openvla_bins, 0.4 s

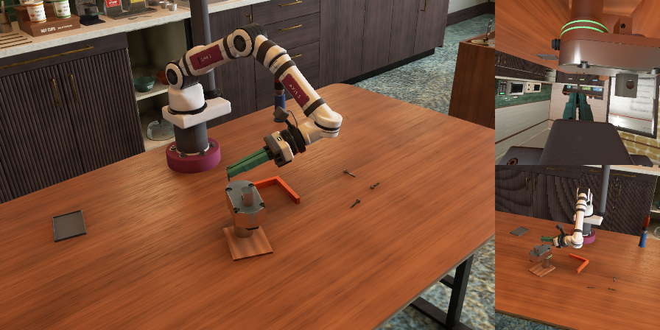R -34 13 1117, -90 44 -3, 25 46 -85, 4. Camera 737, -5 -87 -49

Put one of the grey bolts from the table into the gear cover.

127 140 134 127 128 130 0
